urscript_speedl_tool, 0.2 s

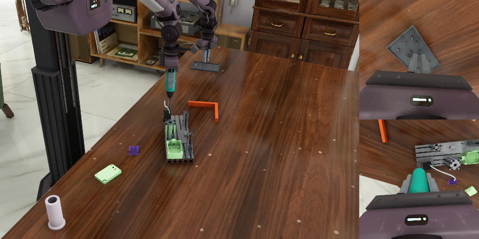R -7 689 1329, 0 100 -1, 8 -1 -100, 36. L 177 834 1898, 1 100 0, 78 -1 62, 9. Base. Camera 873, 2 54 84, 100 -4 0

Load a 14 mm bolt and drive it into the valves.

speedl(in_tool([0.000, 0.000, 0.000, 0.00, 0.00, 0.00]), a=5) # right
rq_move(194) # right
speedl(in_tool([0.000, 0.000, 0.000, 0.00, 0.00, 0.00]), a=5) # left
rq_move(233) # left
set_base([0.000, 0.000, 0.00])
